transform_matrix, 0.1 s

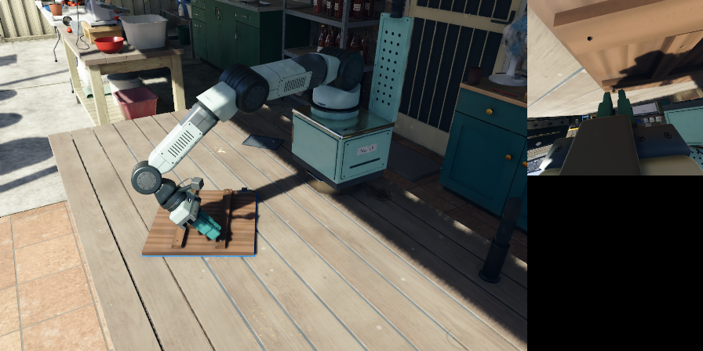R 500 128 56, -60 35 -72, -50 -86 -1, 13. Camera 830 963 729, -43 -75 -49, -87 50 0
matrix: 0.626 -0.502 -0.597 0.500 -0.357 -0.865 0.353 0.128 -0.694 -0.007 -0.720 0.056; gripper: 0.013

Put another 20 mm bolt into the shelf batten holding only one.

matrix: 0.618 -0.525 -0.585 0.489 -0.390 -0.851 0.352 0.099 -0.683 0.010 -0.730 0.077; gripper: 0.022
